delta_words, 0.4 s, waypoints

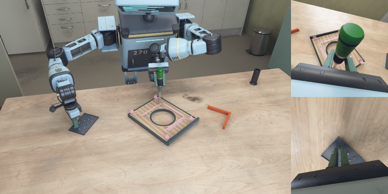R -378 847 888, 0 100 -1, -56 1 83, 9. L 72 708 1052, 8 57 -82, -100 1 -10, 31. Base. Camera 876, -1 60 80, 100 1 0

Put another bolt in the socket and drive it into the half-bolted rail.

R right 1 cw 9 open 1 L left 1 away 1 close 31 B500500500
